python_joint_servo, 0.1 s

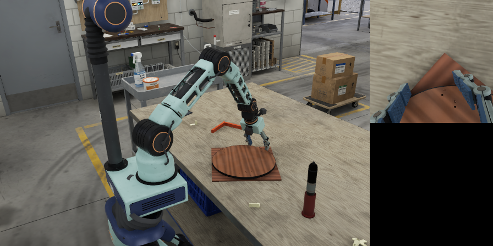R joints -13 52 8 91 -13 13 3, 651 229 793, 38 18 -91, 43 -90 0, 80. Torso joints 330. Base. Camera -315 -1018 1635, 38 83 -41, 90 -44 -6
arm.servo_j([-0.232, 0.902, 0.145, 1.586, -0.227, 0.232, 0.057])
arm.gripper.move(0.080)
torso.move(0.330)
base.move(0.000, 0.000, 0.000)

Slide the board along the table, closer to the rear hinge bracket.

arm.servo_j([-0.229, 0.865, 0.138, 1.669, -0.227, 0.202, 0.060])
